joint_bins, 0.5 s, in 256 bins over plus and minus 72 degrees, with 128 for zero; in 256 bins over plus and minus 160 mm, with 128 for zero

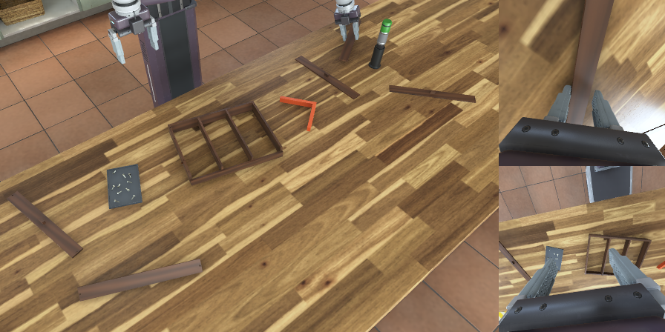R joints 30 12 19 129 0 21 -30, 297 -323 327, 0 0 -100, 0 100 0, 94. L joints 59 67 60 23 36 15 -152, 337 590 27, 29 18 -94, 80 50 34, 40. Torso joints 853. Base. Camera 1255 -695 1022, -49 40 -77, 62 78 1

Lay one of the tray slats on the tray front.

128 128 128 128 128 128 128 255 126 127 126 131 126 128 132 109 128 128 128 128
